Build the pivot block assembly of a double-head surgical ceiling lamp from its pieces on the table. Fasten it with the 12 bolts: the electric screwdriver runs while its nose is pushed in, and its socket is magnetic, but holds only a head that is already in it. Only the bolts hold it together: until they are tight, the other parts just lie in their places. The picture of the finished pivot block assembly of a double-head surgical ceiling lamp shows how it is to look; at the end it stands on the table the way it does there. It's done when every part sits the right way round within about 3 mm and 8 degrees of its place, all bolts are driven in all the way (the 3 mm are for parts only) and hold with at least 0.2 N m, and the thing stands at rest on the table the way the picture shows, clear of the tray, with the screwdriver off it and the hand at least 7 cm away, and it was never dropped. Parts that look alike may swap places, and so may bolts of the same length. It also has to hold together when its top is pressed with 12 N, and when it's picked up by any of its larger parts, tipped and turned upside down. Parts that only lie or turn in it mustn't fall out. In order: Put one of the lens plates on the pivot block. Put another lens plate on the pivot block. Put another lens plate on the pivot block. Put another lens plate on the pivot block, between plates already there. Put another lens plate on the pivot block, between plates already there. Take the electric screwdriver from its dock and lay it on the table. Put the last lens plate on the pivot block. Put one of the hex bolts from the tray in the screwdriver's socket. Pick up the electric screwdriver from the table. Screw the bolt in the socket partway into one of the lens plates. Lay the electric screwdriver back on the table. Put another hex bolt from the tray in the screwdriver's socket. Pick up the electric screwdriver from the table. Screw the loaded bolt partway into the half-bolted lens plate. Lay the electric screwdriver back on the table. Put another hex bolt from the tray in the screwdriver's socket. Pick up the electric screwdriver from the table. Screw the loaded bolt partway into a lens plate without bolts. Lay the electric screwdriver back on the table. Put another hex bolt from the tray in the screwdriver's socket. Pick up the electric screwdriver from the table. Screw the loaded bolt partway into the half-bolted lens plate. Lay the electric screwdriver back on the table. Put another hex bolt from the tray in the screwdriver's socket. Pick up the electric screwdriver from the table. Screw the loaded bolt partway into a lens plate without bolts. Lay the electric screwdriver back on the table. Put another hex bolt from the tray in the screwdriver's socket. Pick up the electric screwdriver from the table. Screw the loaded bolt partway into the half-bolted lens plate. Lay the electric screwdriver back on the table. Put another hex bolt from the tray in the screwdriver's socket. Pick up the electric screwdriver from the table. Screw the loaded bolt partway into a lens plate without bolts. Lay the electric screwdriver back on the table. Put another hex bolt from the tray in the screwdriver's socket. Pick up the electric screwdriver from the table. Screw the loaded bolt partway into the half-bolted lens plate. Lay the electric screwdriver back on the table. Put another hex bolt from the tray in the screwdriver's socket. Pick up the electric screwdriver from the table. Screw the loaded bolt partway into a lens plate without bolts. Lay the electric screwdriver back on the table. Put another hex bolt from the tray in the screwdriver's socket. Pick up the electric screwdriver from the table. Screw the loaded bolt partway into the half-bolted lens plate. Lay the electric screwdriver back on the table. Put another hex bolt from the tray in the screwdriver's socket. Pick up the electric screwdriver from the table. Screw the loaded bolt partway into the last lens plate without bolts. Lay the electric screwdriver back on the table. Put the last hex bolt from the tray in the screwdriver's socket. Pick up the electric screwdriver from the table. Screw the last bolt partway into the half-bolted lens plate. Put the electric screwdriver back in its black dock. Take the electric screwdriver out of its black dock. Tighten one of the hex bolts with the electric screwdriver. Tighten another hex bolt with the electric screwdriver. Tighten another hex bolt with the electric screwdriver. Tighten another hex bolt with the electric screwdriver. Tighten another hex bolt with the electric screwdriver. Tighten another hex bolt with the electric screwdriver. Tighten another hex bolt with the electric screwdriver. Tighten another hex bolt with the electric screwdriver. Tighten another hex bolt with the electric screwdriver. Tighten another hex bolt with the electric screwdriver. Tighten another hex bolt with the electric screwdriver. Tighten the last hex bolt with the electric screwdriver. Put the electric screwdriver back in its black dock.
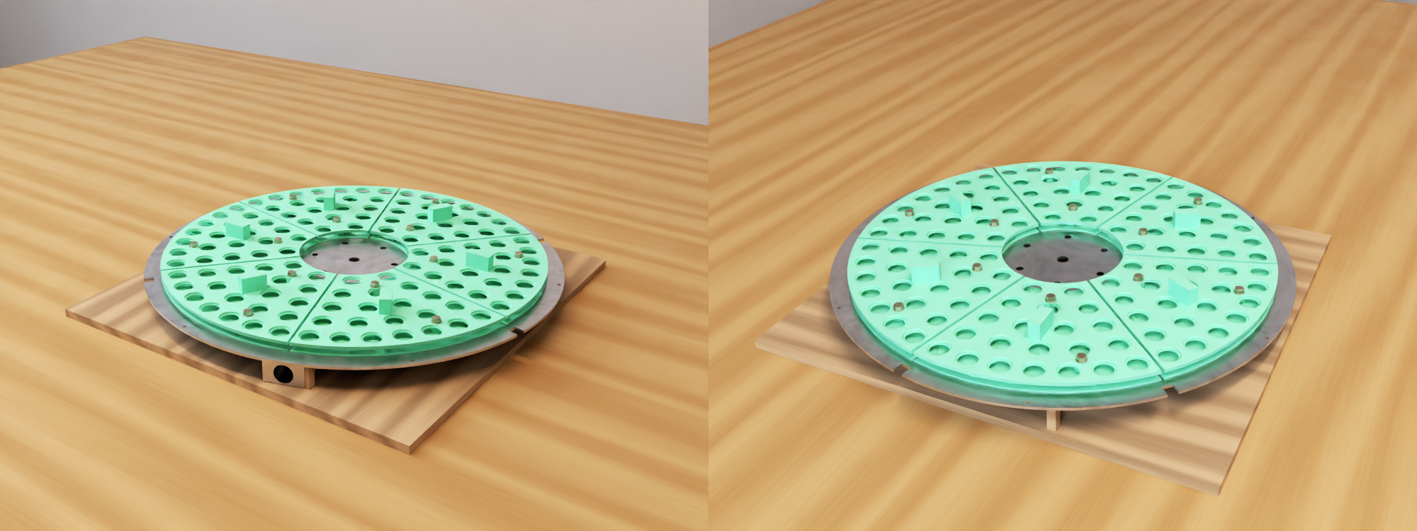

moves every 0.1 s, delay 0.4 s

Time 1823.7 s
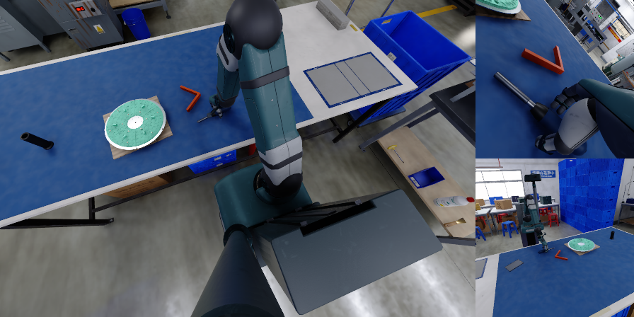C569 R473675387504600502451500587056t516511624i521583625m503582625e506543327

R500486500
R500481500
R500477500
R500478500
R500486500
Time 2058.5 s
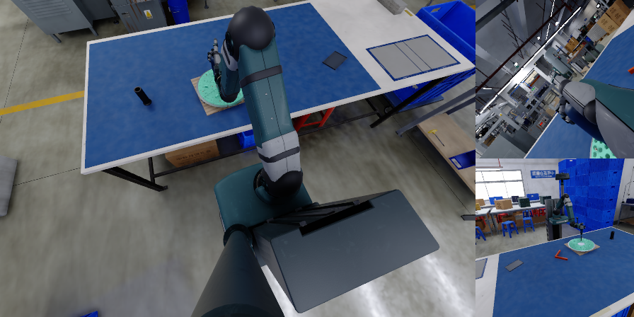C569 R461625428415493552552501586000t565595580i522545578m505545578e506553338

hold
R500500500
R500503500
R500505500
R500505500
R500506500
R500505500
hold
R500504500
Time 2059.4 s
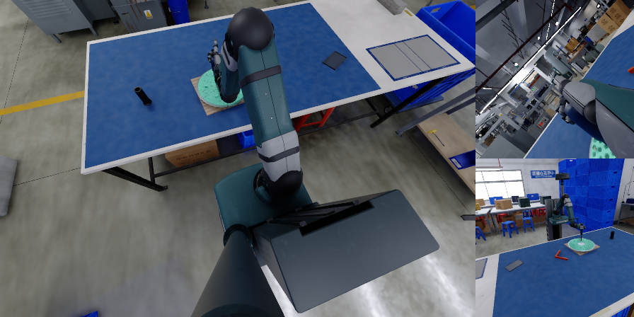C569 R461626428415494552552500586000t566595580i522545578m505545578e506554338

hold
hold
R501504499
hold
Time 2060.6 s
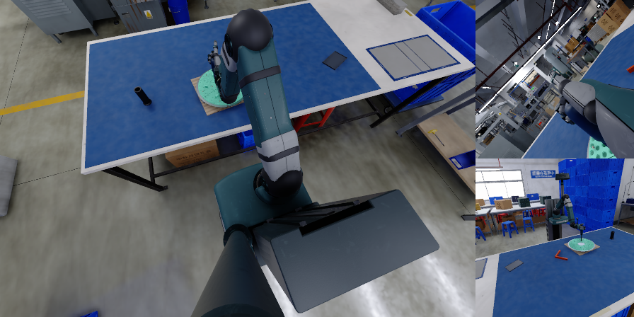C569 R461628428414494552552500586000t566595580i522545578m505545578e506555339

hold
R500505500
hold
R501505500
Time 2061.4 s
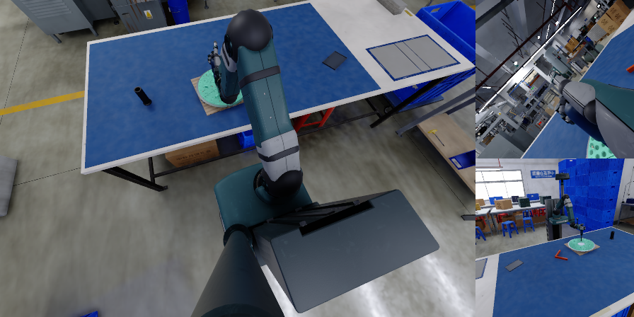C569 R461628428414495552552500586000t566595580i522545578m505545578e505555340

hold
hold
hold
R501505500
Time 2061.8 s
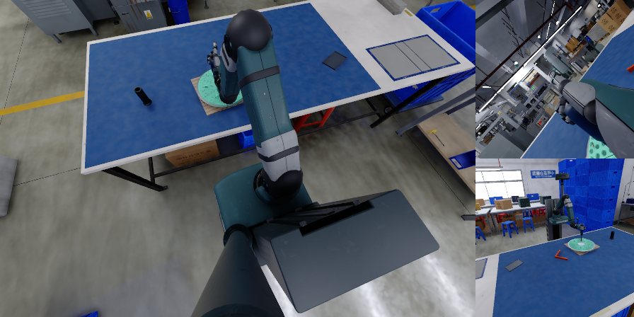C569 R460628428414495551551500586000t566595580i522544578m505544578e505555339

hold
hold
hold
hold
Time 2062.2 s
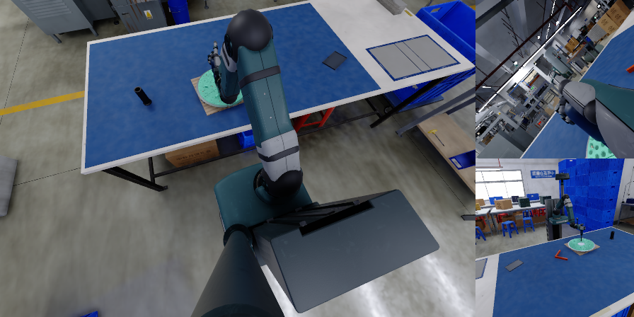C569 R461628428414495552552500586000t566595580i522544578m505544578e506555340

hold
R501503500
R501499500
R501494500
R500491499
R500491500
hold
R500498500
hold
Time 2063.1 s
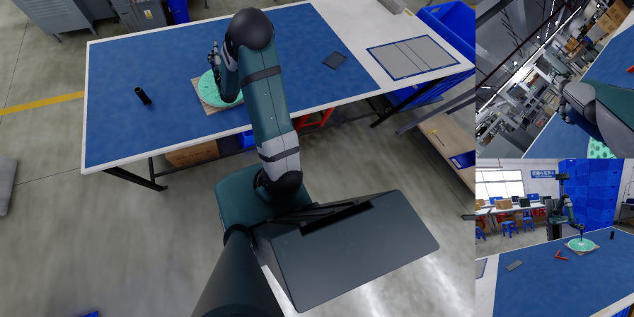C569 R461627428415494552552501586000t565595580i522544577m505544578e506554338

R500499499
hold
hold
R500495500
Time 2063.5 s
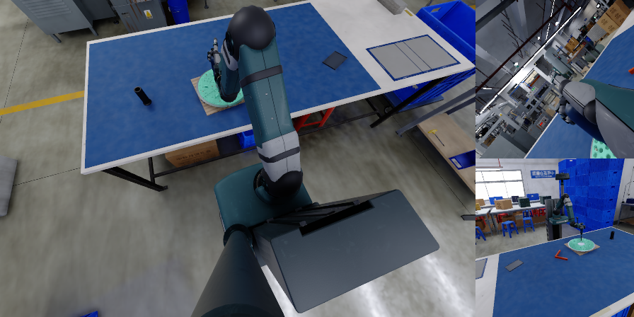C569 R461625428415493552552501586000t565595580i522544577m505544578e506553337

R500491498
R501491490
R502495481500499499500
R502498473
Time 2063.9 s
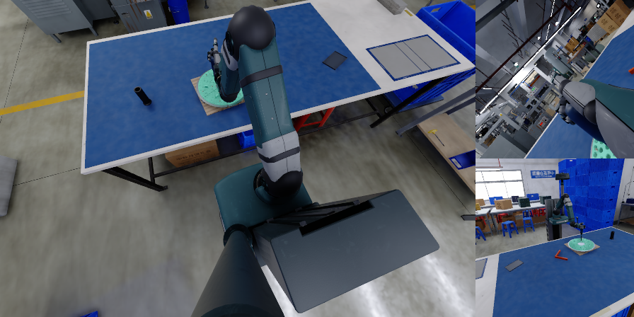C569 R461624428415493551552501586000t565595580i522544577m505544578e506553337

R502499470500498500500
R501502473
R500504479500498500500
R499507487
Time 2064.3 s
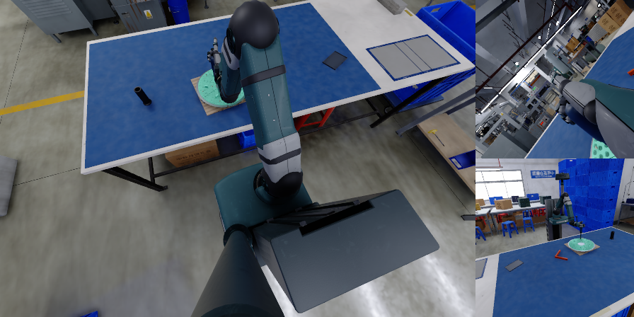C569 R462622422414494551551500586000t565595580i522544577m505544578e507550335

R499509494
R499507498
hold
hold
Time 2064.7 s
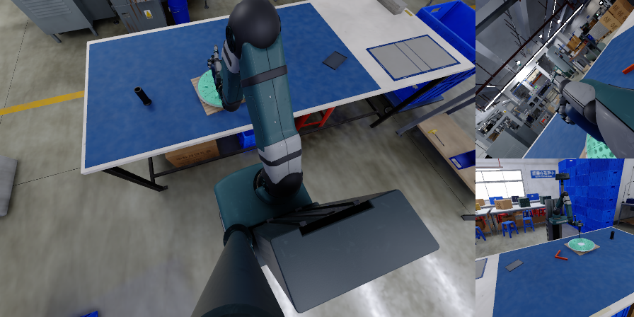C569 R463623412413493549549500587000t565595580i522544577m505544578e507547332

R500499500499500499500
hold
hold
hold
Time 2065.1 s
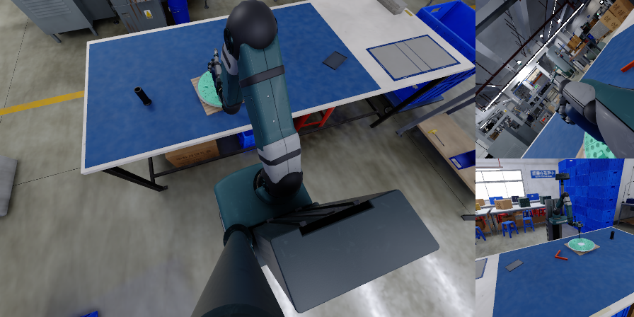C569 R462625411413493549549500587000t565595580i522544577m505544578e506549333

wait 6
R500499500500500499500
R499499500501500499500
hold
R500500500500500499500
hold
hold
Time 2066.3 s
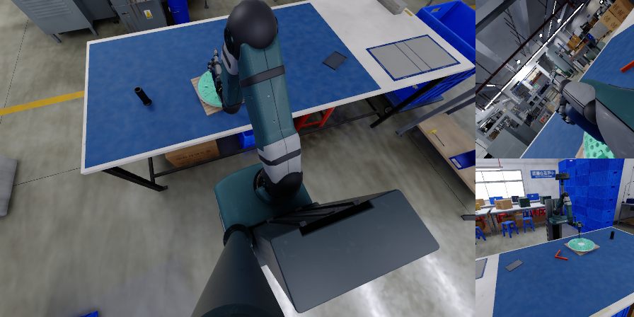C569 R462625411413494549549500587000t565595580i522544577m505544578e506548333

hold
hold
hold
hold
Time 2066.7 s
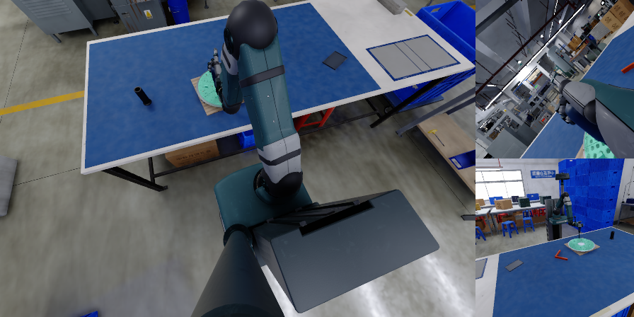C569 R462625411413494549549499587000t565595580i522544577m505544578e506549333

hold
hold
R500501499
R500503499
R500504500
R500505500
R500506500
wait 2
R500504500
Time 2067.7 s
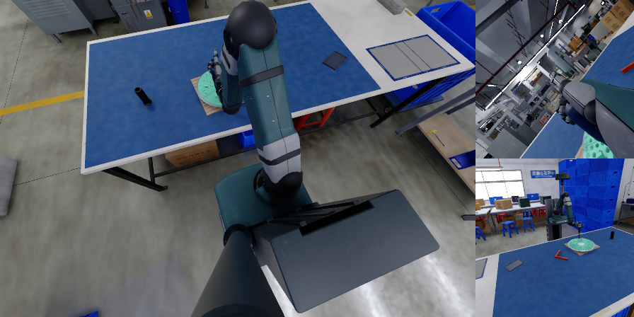C569 R462626411413494549549499587000t565595580i522544577m505544578e506549333

hold
hold
R500504500
hold
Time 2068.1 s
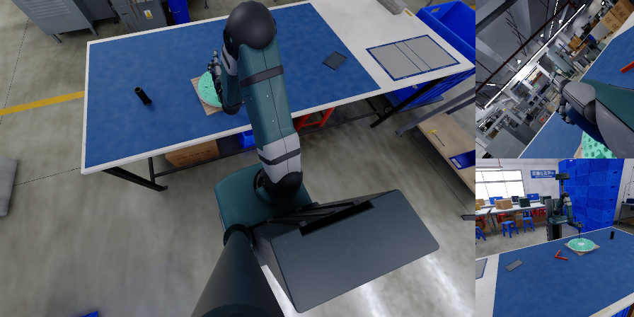C569 R462627412413495549549499587000t565595580i522544577m505544578e506550334

R501504500
R501505500
hold
hold
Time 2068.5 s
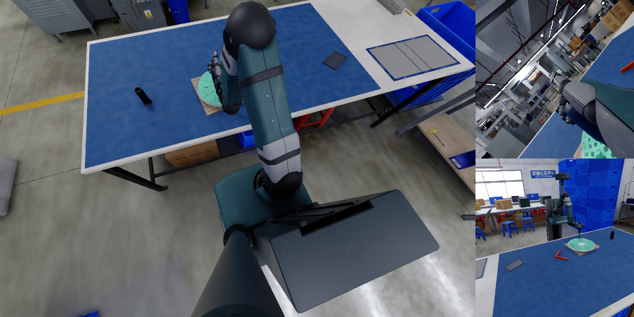C569 R462627412413495549549499587000t566595580i522544577m505544578e505550334

hold
hold
hold
hold
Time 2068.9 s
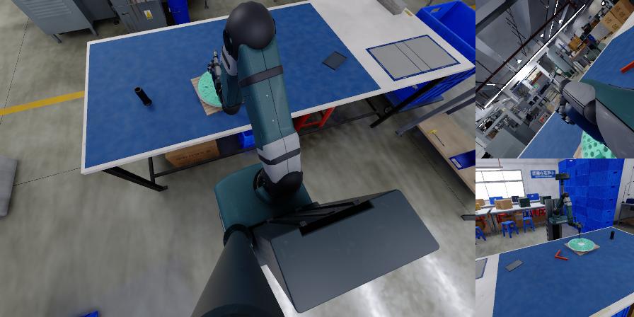C569 R462627412413495549549499587000t566595580i522544577m505544578e505550334

hold
hold
hold
hold
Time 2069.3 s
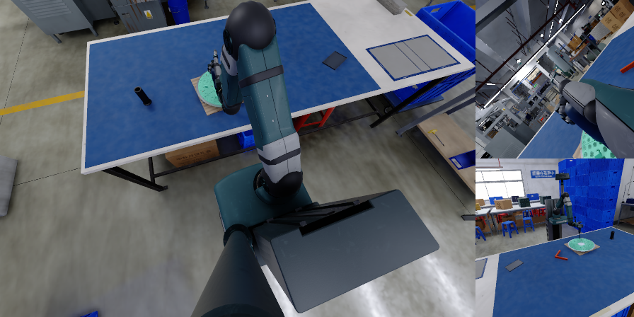C569 R462627412413496549549499587000t566595580i522544577m505544578e505550334

hold
R500504500
hold
R501505500
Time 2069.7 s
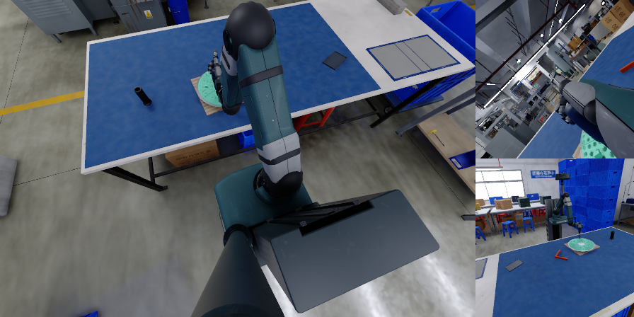C569 R462627412413495549549499587000t566595580i522544577m505544578e505550334

hold
R501504500
hold
hold
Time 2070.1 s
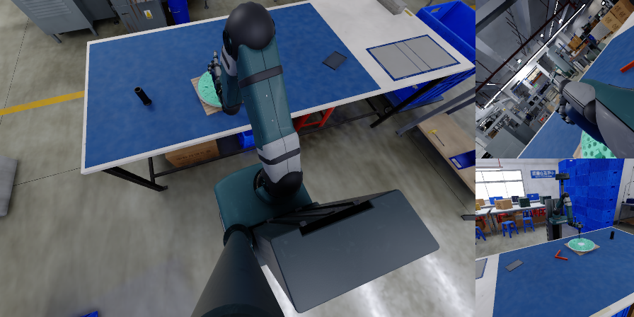C569 R462628412413495548549499587000t566595580i522544577m505544578e505550335

hold
hold
hold
hold
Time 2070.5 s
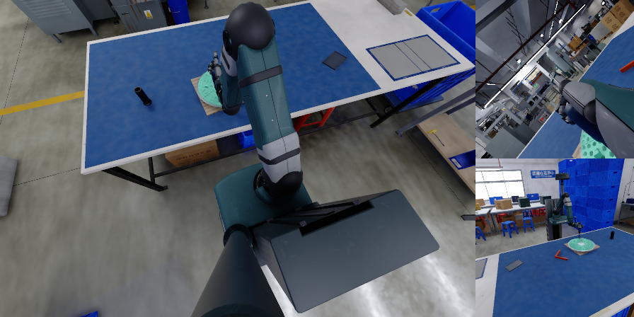C569 R462628412413495549549499587000t566595580i522544577m505544578e505550335

hold
Ri500500494m500500493
hold
hold
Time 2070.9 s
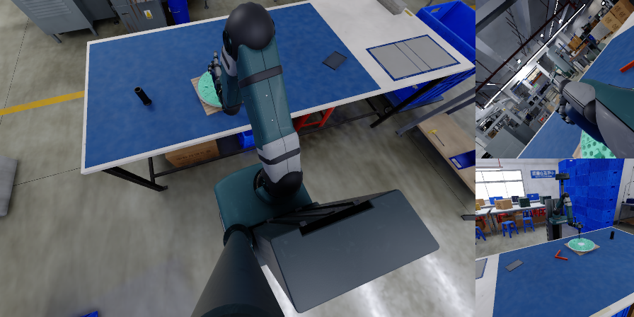C569 R462628412413495549549499587000t566595580i522544577m505544578e505550335

R501504500
R501505500
hold
R501506500
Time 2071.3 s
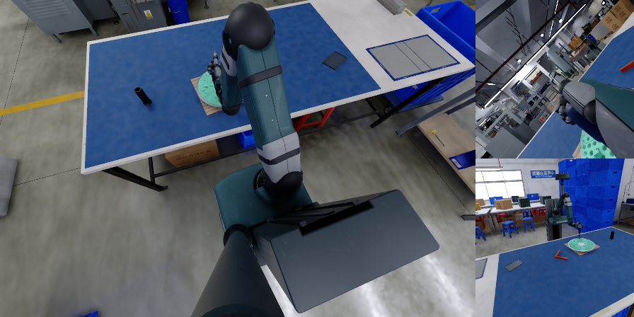C569 R462628411413495548549499587000t566595580i522544577m505544578e505550335

hold
hold
R501505501
hold
hold
R501506500
hold
hold
R501505500
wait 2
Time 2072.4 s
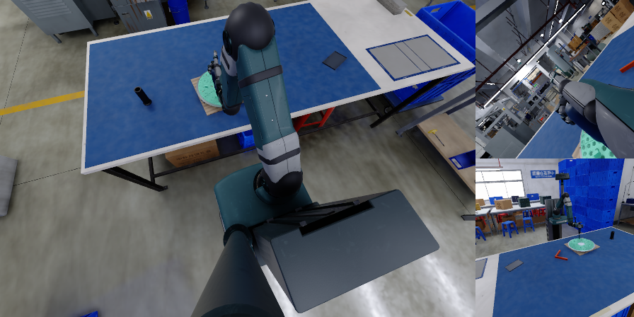C569 R462628412413496549549499587000t566595580i522544577m505544578e505550335

R501506500
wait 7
R501505500
R501502500
R501497500
R501492500
R501490500
R501490500
hold
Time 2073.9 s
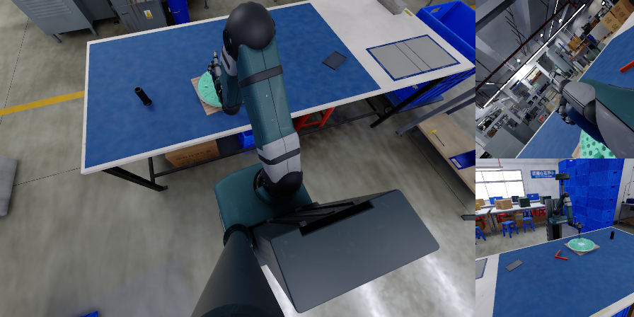C569 R462628412413496549549499587000t566595580i522544577m505544578e505550334

R500498500
hold
hold
hold
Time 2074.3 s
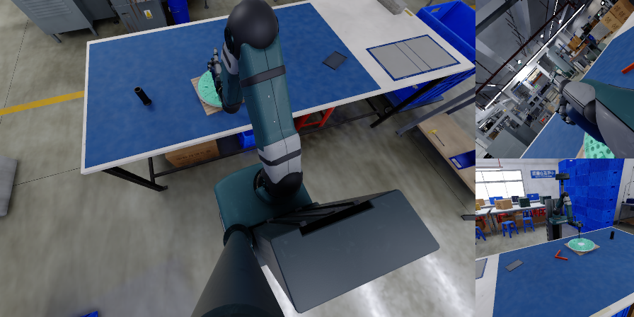C569 R462624411413494549549499587000t565595580i522544577m504543577e506548332

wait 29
R500497500
R501491501
R505490506500501499500
R511493514499503499500
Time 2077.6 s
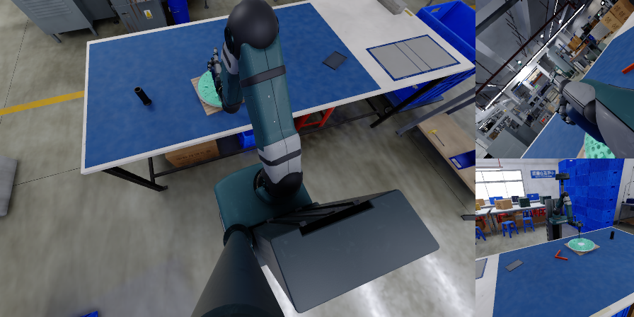C569 R462624411413494549549499587000t565595580i522544577m504543577e506548332

R515497522499504500500
R518499526500505500500
R520500528500505499500
R522500528499506499500
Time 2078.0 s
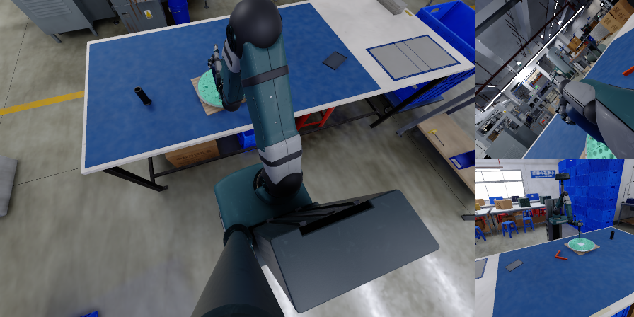C569 R464621413413494550550499587000t565595580i522544577m504543577e507546331

R520501525499505500500
R517503521499504500500
R511506515
R506508507
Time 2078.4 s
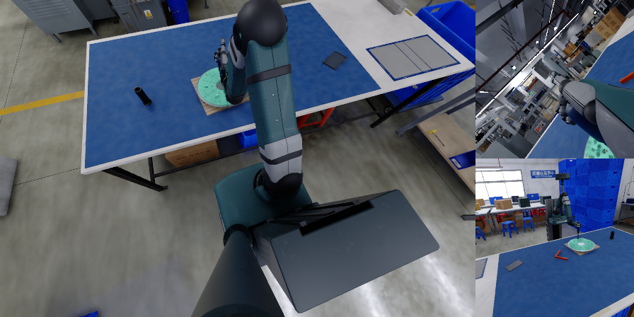C569 R471621424417494556556499583000t565595580i521544577m504543577e510548334

R503507502500501499500
hold
R501500500
hold
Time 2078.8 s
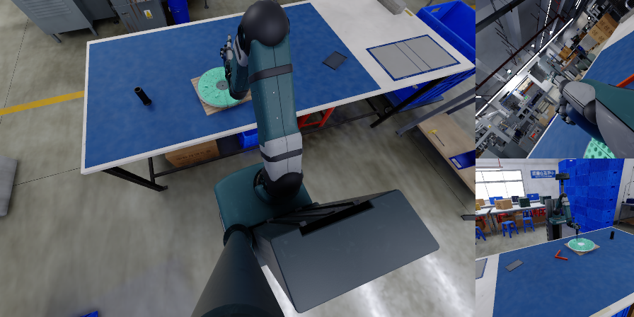C569 R476623432420494560560500580000t565595580i522544577m504543577e513551338

hold
hold
hold
hold
hold
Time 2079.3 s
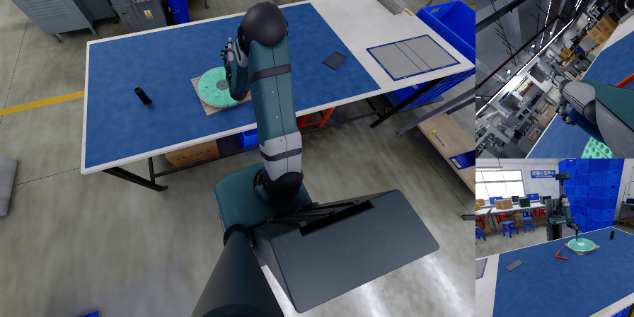C569 R477625432420494560560500580000t565595580i521544577m504543577e513552339

hold
hold
hold
R500500500501500499500
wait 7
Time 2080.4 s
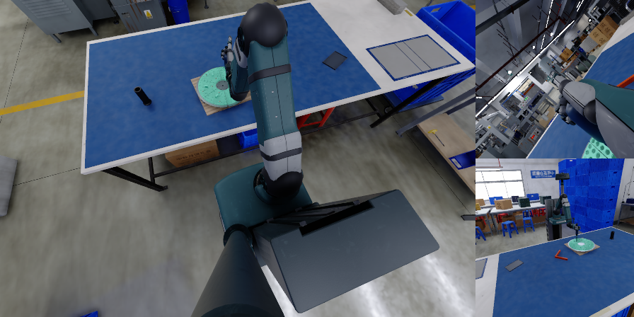C569 R477625432420494560560498580000t565595580i521544577m504543577e512553339

hold
hold
R500500500500500499500
R500500499500500498500
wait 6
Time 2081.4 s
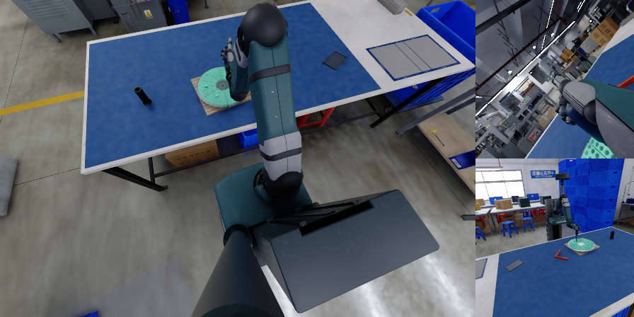C569 R477625432420495560560498580000t565595580i521544577m504543577e512553339

hold
hold
hold
R500499500500500500500
R499499501500500501500
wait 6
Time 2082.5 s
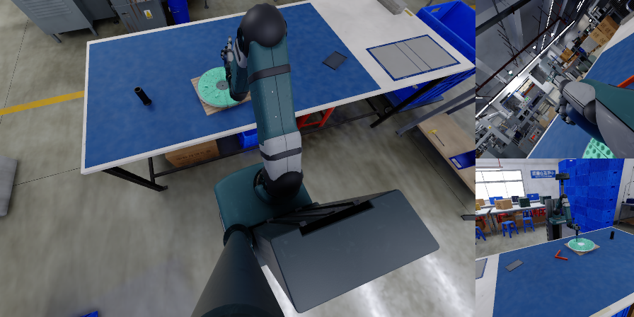C569 R477625432420494560560498580000t565595580i521544577m504543577e512553340

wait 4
R500502500
R500505500
R500506500
R500506499
hold
R501504500
R501504500
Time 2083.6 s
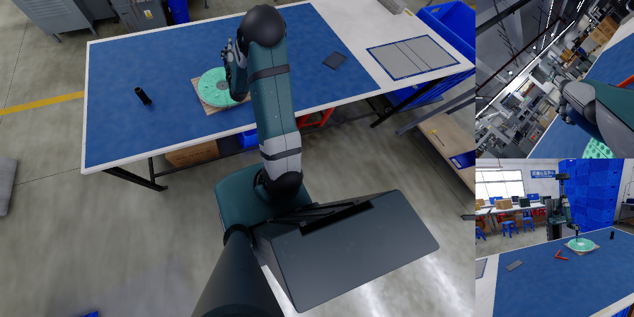C569 R477626433420493560560498580000t566595580i522544577m504543577e512554340

hold
R500504500
R500504500
hold
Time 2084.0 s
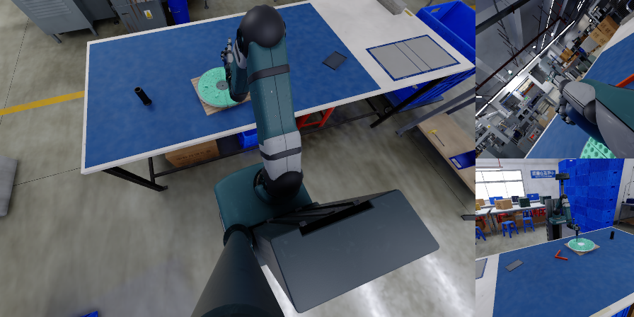C569 R477627433420494560560498580000t566595580i522544577m505543577e512554341

R500504500
hold
R501504500
R501505500
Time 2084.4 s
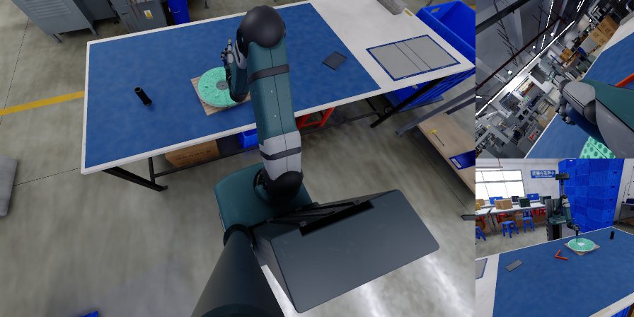C569 R477627433420494560560498580000t566595580i522544577m505543577e512555341

hold
hold
hold
R500505500
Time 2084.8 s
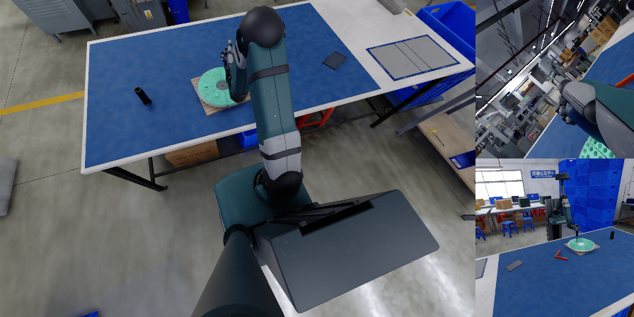C569 R477627433420495560560498580000t566595580i522544577m505543577e512555341

hold
hold
hold
R502505500
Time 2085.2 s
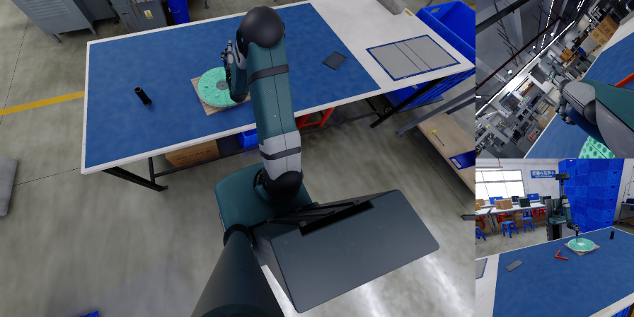C569 R477628433420495560560498580000t566595580i522544577m505543577e512555341

hold
hold
R501506500
hold
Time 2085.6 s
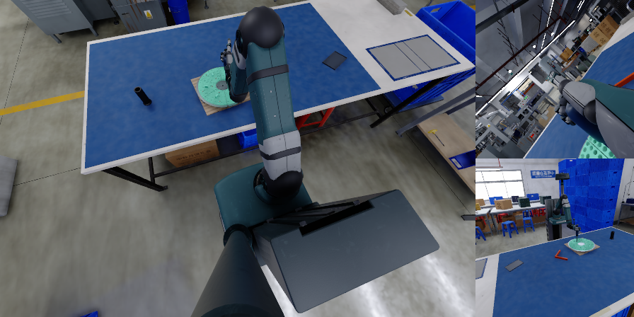C569 R476628433420495560560498580000t566595580i522543577m505543577e512555341

R501505500
hold
hold
hold
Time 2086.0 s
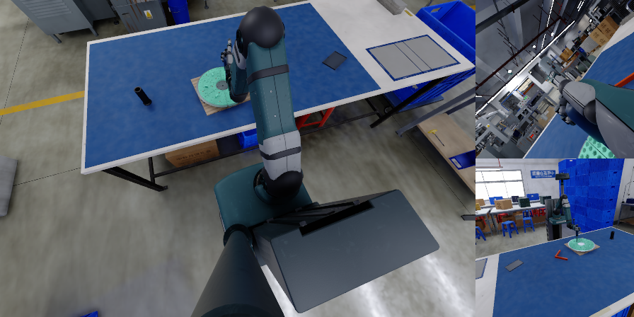C569 R476628433420495560560498580000t566595580i522543577m505543577e512555342

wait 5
R501504500
R501499500
R501495500
R501492499
R500491500
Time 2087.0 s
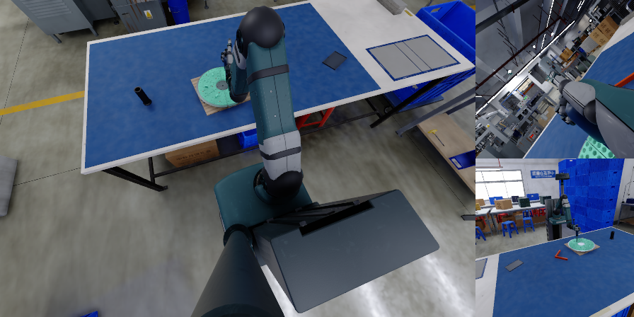C569 R477628433420495560560498580000t566595580i522543577m505543577e512555341

R500492500
R500497499i501500494
hold
hold
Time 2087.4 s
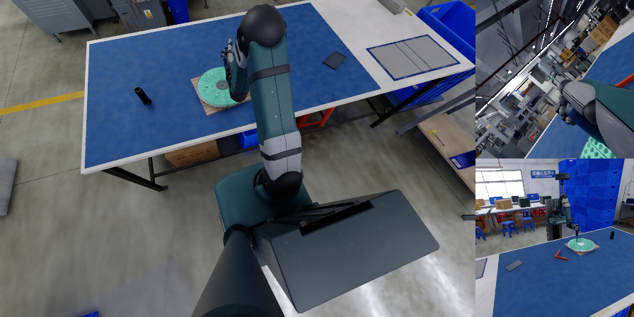C569 R477625432420494560560498580000t565595580i522543576m504543577e512554340

hold
hold
R500496500
R501491499
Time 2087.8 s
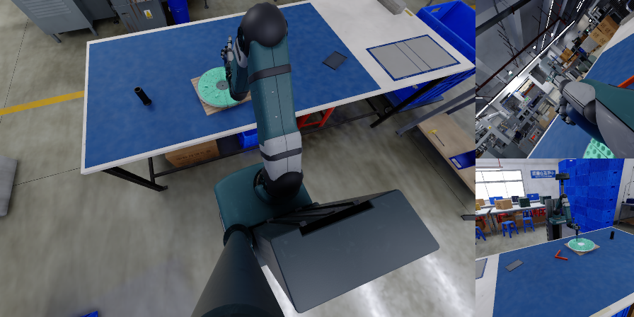C569 R477624432420493560560498580000t565595580i522543576m504543577e512553339

R507490496500501499500
R516494493500503499500
R525498490499504500500
R529500488499505500500
R526502488500504499500
